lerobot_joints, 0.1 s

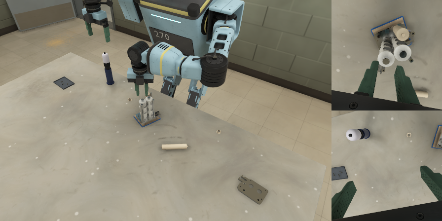R joints 1 138 34 127 -50 68 -128, 358 -243 361, 0 0 -100, 0 100 0, 110. L joints 105 24 -90 111 -96 90 -60, 411 55 186, 0 -1 -100, -56 83 0, 28. Torso joints 452. Base. Camera 1040 637 853, -60 -43 -67, -58 81 0
{"right_j1.pos": 1.0, "right_j2.pos": 138.4, "right_j3.pos": 34.2, "right_j4.pos": 127.1, "right_j5.pos": -49.7, "right_j6.pos": 68.2, "right_j7.pos": -127.6, "right_grip.pos": 100, "left_j1.pos": 105.3, "left_j2.pos": 24.3, "left_j3.pos": -89.7, "left_j4.pos": 110.8, "left_j5.pos": -95.6, "left_j6.pos": 89.8, "left_j7.pos": -59.6, "left_grip.pos": 26, "t1.pos": 452.1, "forward.pos": 0.0, "left.pos": 0.0, "turn_left.pos": 0.0}

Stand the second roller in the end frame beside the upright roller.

{"right_j1.pos": 1.0, "right_j2.pos": 138.5, "right_j3.pos": 34.2, "right_j4.pos": 127.1, "right_j5.pos": -49.7, "right_j6.pos": 68.2, "right_j7.pos": -127.6, "right_grip.pos": 100, "left_j1.pos": 104.5, "left_j2.pos": 24.3, "left_j3.pos": -90.3, "left_j4.pos": 110.6, "left_j5.pos": -96.5, "left_j6.pos": 89.3, "left_j7.pos": -59.7, "left_grip.pos": 20, "t1.pos": 452.1, "forward.pos": 0.0, "left.pos": -0.1, "turn_left.pos": 0.0}
